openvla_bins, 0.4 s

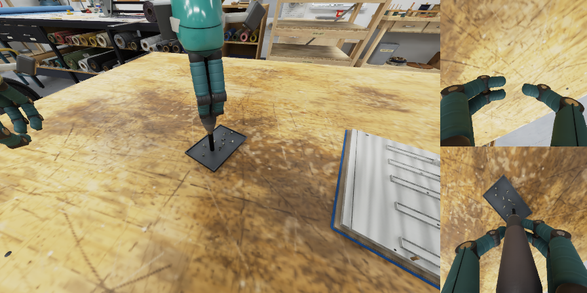R -25 -78 266, 2 64 77, 28 74 -61, 21, tips 0 -19 143, 12 20 146, -12 19 146. L -371 -20 287, -1 72 69, 55 58 -60, 23, tips 0 21 130, 12 -19 130, -12 -19 130. Base. Head 15 45. Camera 277, 0 -71 -71

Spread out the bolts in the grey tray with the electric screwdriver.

128 131 124 129 160 169 12 128 128 128 128 128 128 128 128 128 128 128 128 128 128 128 47 128 128 128 128 128 128 128 128 128 128 128 128 128 128
